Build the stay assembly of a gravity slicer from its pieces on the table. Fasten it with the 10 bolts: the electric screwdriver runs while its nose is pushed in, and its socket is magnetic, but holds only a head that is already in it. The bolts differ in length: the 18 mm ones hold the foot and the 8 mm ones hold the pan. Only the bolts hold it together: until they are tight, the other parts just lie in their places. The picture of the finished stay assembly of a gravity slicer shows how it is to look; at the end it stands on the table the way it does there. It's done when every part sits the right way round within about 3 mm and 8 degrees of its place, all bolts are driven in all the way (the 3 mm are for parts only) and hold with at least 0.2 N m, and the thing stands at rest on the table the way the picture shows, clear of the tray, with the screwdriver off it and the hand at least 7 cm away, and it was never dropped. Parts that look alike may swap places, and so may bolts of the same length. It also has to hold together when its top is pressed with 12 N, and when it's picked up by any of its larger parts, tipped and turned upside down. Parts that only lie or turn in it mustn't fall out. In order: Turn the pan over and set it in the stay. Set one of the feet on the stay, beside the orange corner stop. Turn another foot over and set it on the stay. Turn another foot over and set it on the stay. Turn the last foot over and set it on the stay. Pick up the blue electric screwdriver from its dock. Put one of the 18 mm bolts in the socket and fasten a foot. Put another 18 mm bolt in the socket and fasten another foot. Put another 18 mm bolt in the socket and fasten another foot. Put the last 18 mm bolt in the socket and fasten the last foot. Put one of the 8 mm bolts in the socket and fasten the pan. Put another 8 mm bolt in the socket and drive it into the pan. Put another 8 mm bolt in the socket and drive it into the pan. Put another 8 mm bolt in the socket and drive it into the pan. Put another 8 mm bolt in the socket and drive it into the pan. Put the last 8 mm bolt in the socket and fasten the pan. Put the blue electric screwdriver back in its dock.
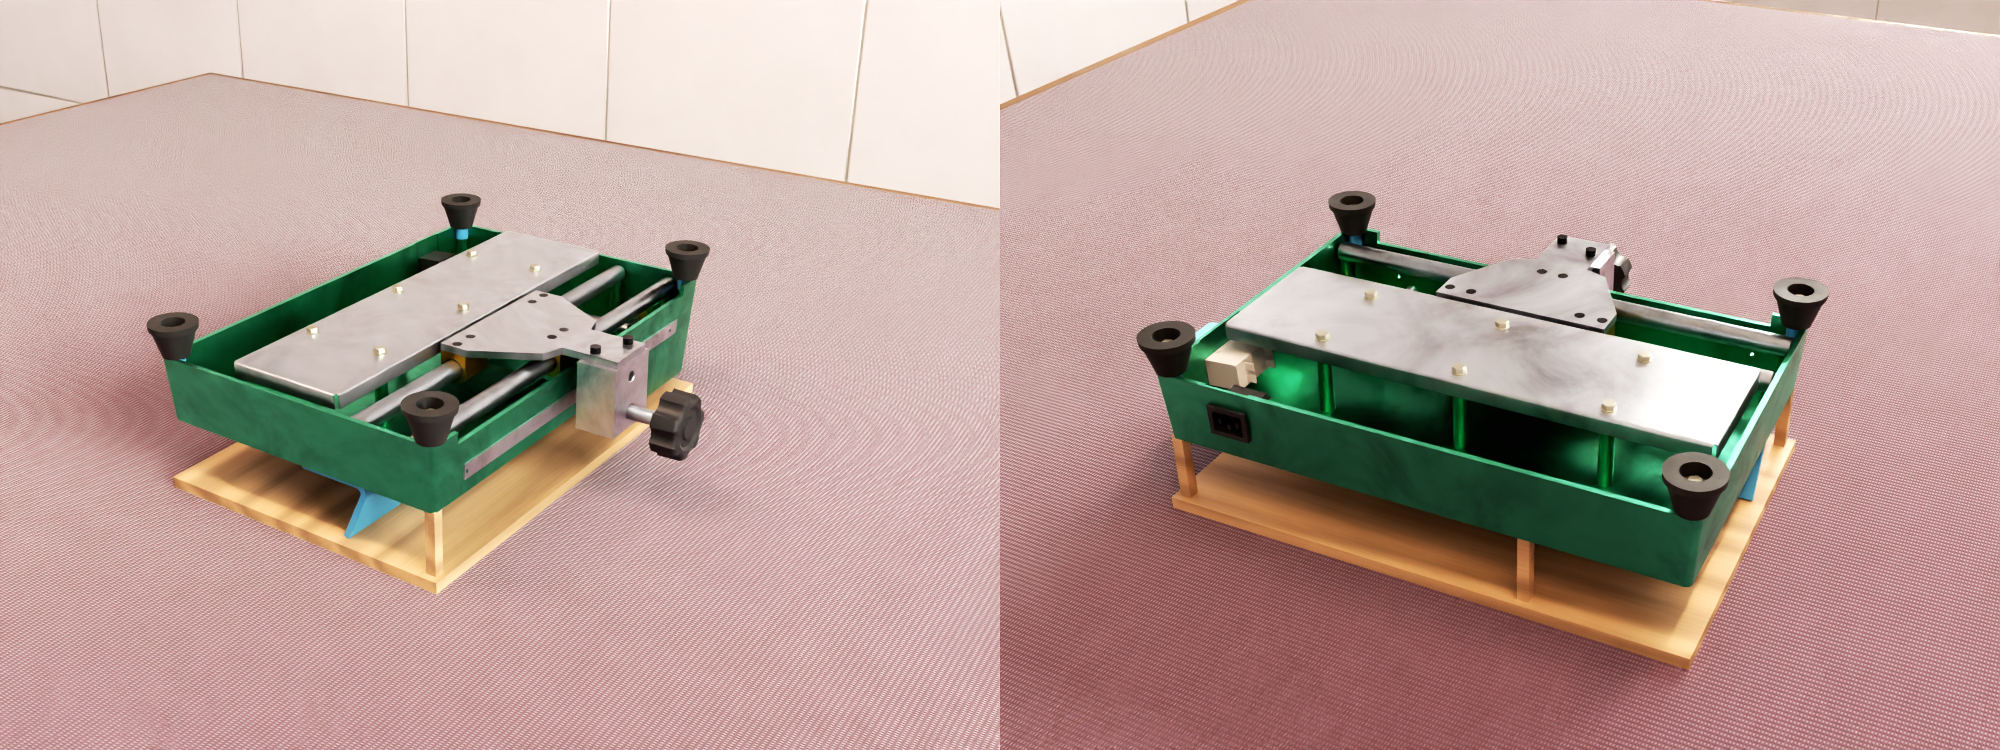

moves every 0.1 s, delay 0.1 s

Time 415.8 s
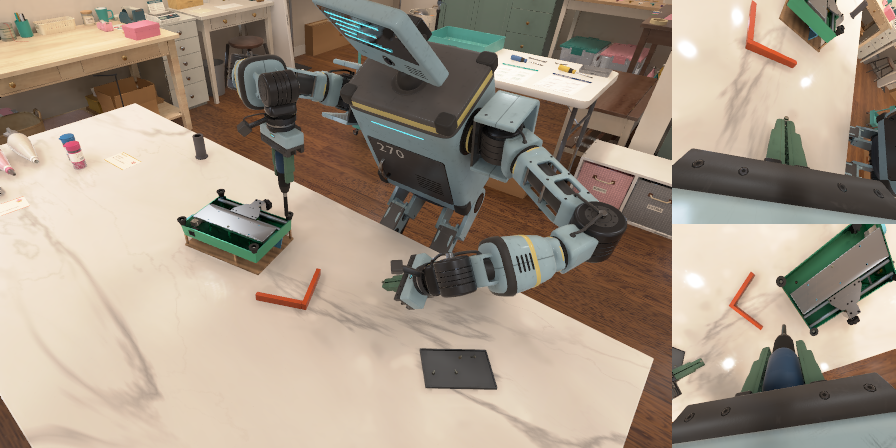C537 R473640478499600499437500578034e441601549 L529685436448563558544462581002e631638425

R547498484e523491473 L473491537504511527500
R545499485 L473491537504510528500
R540498488 L471491536504508529500
R535498490 L468493536503506528500
R524499493 L470496533502504521500
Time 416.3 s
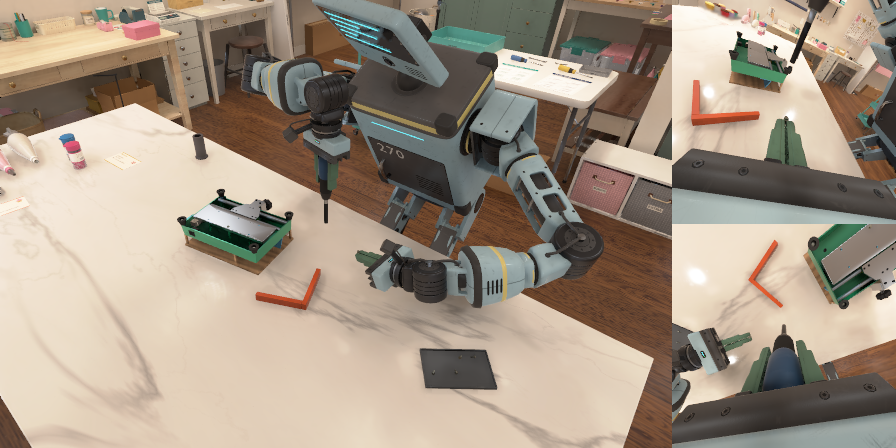C537 R497639470499600499437500577034e453597534 L514680456436526572572488568002e625652427

R515499495500500500500 L474498528501502513500e479520505
R508499497 L481498520501501506500
L489498513500500502500
L495499507
L499499502500500500500
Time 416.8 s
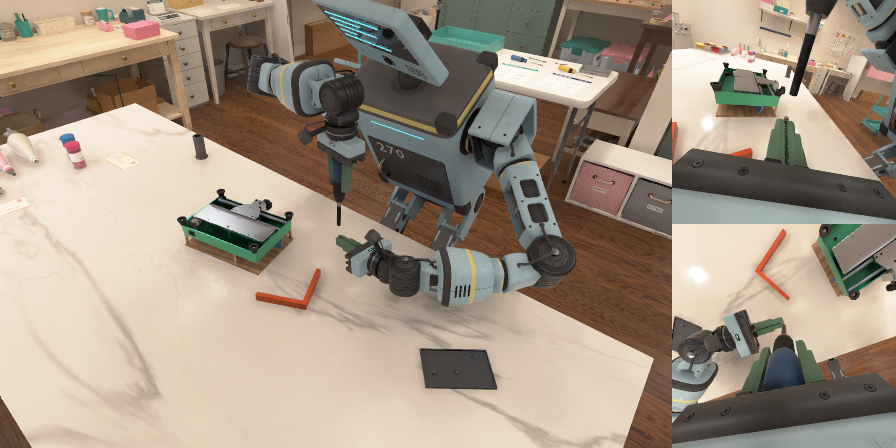C537 R503639468499600499437500577034e458596530 L503679468435514574575500566002e616662429

hold
hold
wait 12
R500500500
R500501500
R500504500
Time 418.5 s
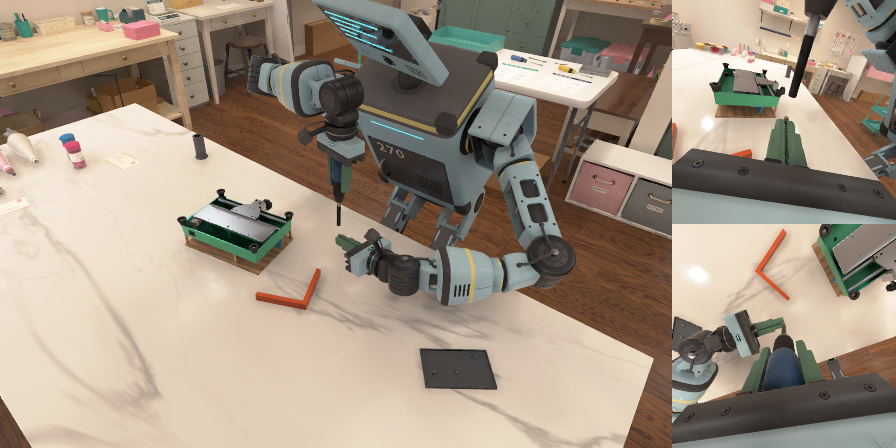C537 R503640468499600499437500577034e458596530 L503678468435514575575500566002e615662429

R500506500
R500509500
R501511500
R501510500
R501506501
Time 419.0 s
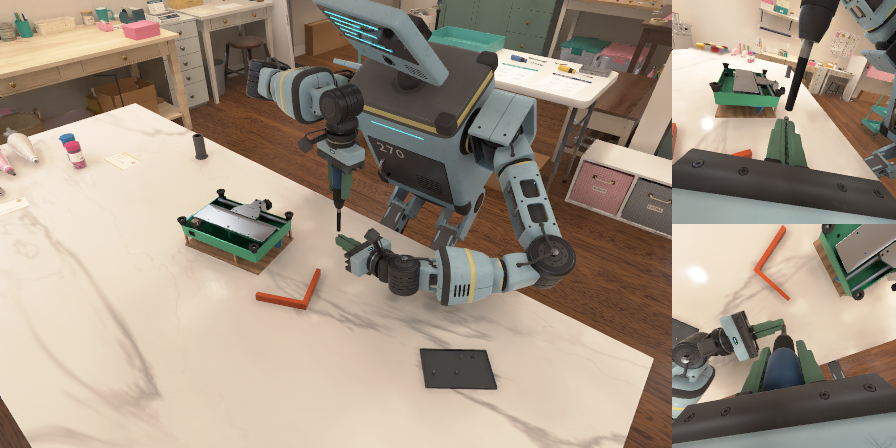C537 R503644468499600499437500577034e457598529 L503678468435514575575500566002e615662429

R500504501
R500503501
R500502500
R500502500
R500503500
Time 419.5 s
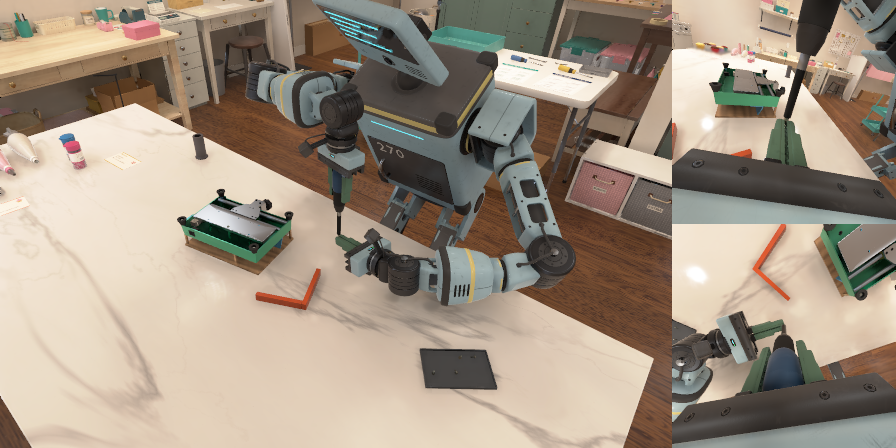C537 R503647468499600499437500577034e456600529 L503679468435514575575500566002e615662429

R500503500
R500503499
R501503499
R501504500
hold
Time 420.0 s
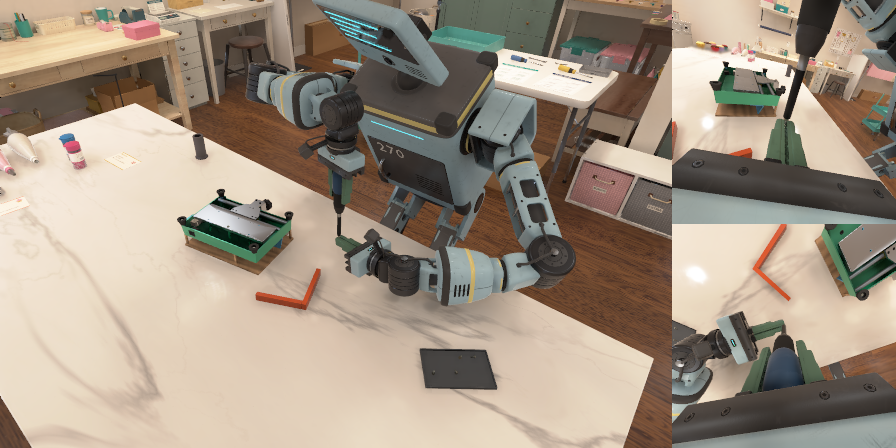C537 R503647468499600499437500578034e457600529 L503679468435514574575500566002e615662429

R500504501
R500504501
R500505500
hold
R500504500
